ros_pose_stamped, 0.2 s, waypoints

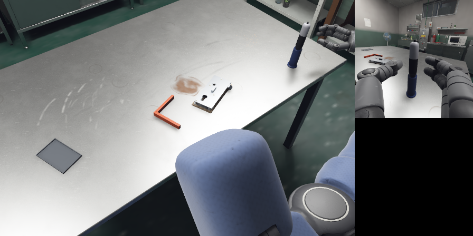R 734 -966 183, 69 72 1, 72 -69 1, 54, tips 0 -39 176, 15 37 178, -15 37 178. Base. Camera -23 142 997, 58 -30 -76, -46 -89 0
pose: {position: {x: 0.7343, y: -0.9662, z: 0.1825}, orientation: {x: -0.646, y: -0.279, z: -0.654, w: 0.278}}
gripper: {position: 0.0538}
thumb: {thumb_x: 0.0000, thumb_y: -0.0391, thumb_z: 0.1763}
index: {index_x: 0.0152, index_y: 0.0371, index_z: 0.1779}
middle: {middle_x: -0.0152, middle_y: 0.0372, middle_z: 0.1779}
base: {forward: 0.0000, left: 0.0000, turn_left: 0.000}

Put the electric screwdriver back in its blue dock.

pose: {position: {x: 0.7292, y: -0.9721, z: 0.2044}, orientation: {x: -0.645, y: -0.278, z: -0.655, w: 0.277}}
gripper: {position: 0.0537}
thumb: {thumb_x: 0.0000, thumb_y: -0.0392, thumb_z: 0.1763}
index: {index_x: 0.0152, index_y: 0.0371, index_z: 0.1778}
middle: {middle_x: -0.0152, middle_y: 0.0378, middle_z: 0.1778}
base: {forward: 0.0000, left: -0.0001, turn_left: 0.000}
